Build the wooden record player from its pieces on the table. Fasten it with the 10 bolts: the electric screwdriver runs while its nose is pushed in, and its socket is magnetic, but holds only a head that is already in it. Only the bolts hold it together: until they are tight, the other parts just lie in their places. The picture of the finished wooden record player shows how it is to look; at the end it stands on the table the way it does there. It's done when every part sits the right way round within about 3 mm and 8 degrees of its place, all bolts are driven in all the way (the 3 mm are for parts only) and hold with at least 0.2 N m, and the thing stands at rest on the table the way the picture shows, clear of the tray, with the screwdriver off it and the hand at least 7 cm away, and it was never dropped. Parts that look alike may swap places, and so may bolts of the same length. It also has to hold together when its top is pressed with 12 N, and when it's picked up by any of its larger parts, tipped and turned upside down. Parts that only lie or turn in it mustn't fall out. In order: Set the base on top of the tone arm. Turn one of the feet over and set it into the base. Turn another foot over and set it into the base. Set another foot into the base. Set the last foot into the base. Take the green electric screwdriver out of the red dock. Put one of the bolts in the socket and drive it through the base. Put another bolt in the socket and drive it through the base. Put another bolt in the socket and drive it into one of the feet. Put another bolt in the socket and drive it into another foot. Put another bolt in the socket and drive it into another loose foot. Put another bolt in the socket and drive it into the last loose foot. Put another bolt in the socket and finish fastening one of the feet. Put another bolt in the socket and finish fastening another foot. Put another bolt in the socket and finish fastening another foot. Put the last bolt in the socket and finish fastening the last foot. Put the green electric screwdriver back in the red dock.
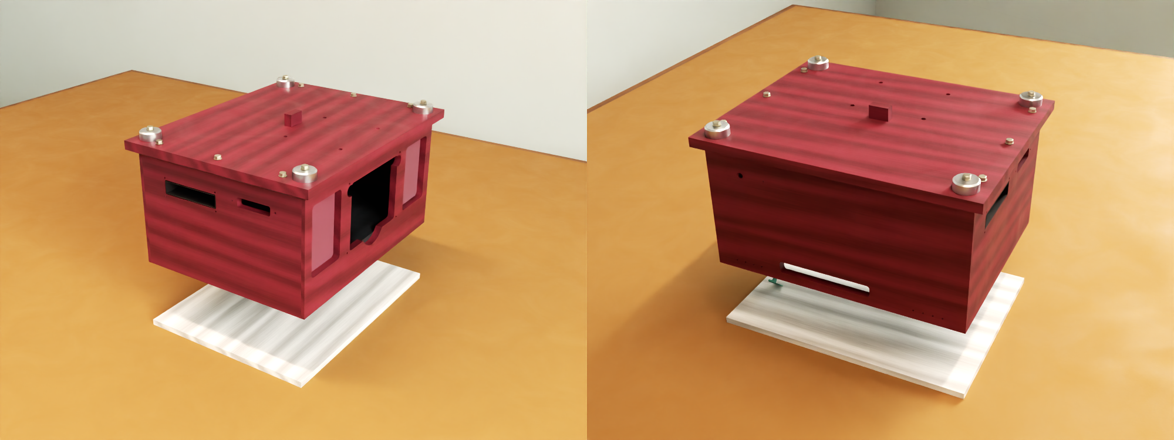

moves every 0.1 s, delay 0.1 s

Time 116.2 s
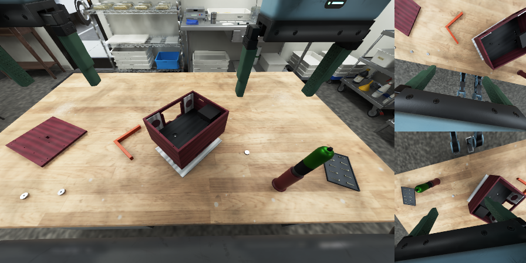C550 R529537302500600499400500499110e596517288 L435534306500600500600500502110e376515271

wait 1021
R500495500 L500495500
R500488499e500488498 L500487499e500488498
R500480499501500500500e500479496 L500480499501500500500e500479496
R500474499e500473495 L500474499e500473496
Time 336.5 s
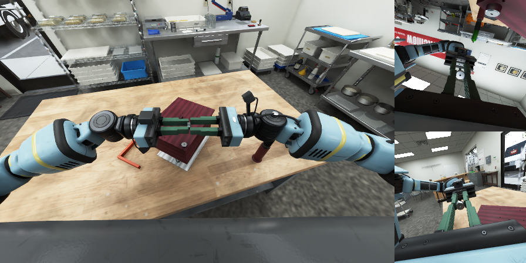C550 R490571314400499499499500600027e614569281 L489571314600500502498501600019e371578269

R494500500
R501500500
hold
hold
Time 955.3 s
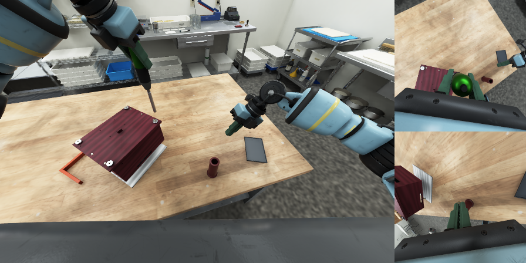C551 R525608338446584491583555514002e608568287 L459544348521590538587500451033e392539294

R474490493514477516500 L523498486
R474488495515478515500 L523495487
R474489495517480515500 L523496487
R474489495519481516500 L517496490
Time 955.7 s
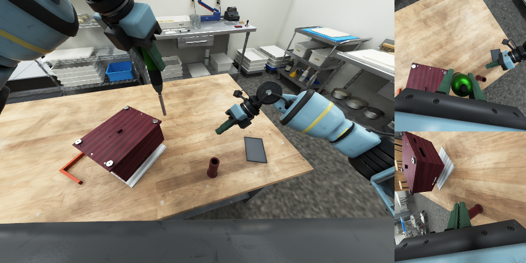C551 R513603335431572488557564551002e605572287 L469542341522590538587500451033e396534295

R475489495519481517500 L508498495
R476490495519482517500 L502499499
R476491495520483516500
R476491495521485517500
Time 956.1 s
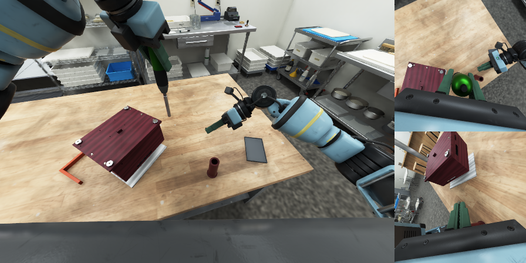C551 R503598333419557486524554580002e601579286 L472542340522590538587500451033e399533297

R477492496522486517500
R479493496523487517500 L505499496e500494499
R480494497523488517500 L514499491e503487499
R478493496520490519500 L520499488
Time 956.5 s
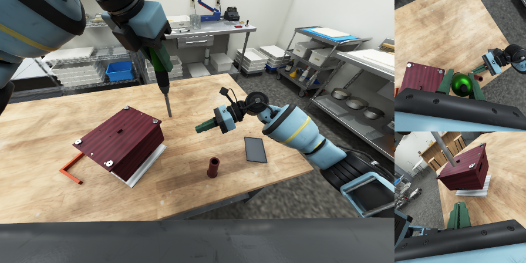C551 R493595331410540484495526596002e596586285 L474542339522590538587500451033e399532296

R474491493515493523500 L521501489e511492503
R475491493509496523500e477526489 L517502492
R481494495505498517500 L513503493
R489495498503500510500 L510501494
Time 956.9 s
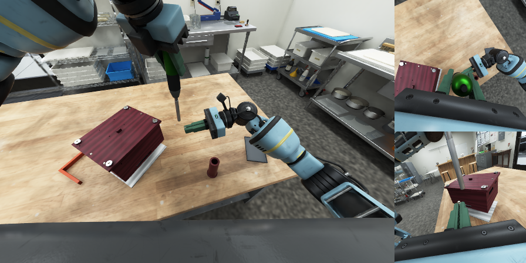C551 R483591328403514481481503598002e587598282 L482542334521590538587500451033e403529297

L506504496
R499499500500500501500 L503500498
L501499500
hold
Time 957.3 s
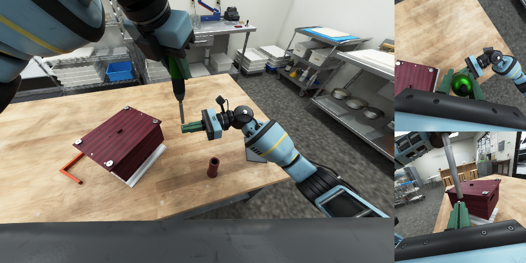C551 R481591328402508481481500598002e584601280 L485544333522590538587500451033e405528298

hold
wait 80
L500500499
L499501497
L497503496
